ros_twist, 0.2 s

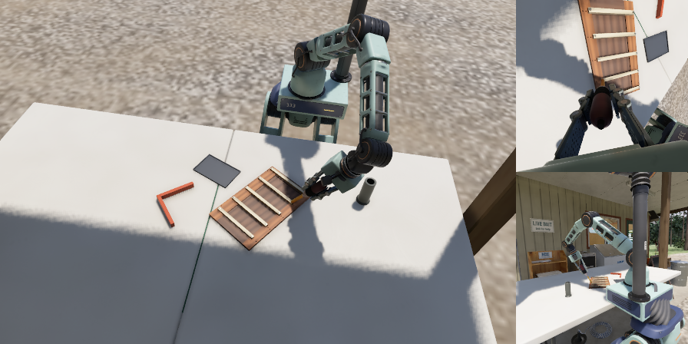R 539 53 135, -20 -42 -88, -44 -77 47, 30. Base. Camera 1290 -49 1035, -66 -6 -75, -15 99 5

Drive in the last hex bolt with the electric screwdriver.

twist: {linear: {x: -0.001, y: 0.006, z: 0.027}, angular: {x: 0.00, y: 0.00, z: 0.00}}
gripper: {position: 0.001}
cmd_vel: {linear: {x: 0.000, y: 0.000}, angular: {z: 0.00}}
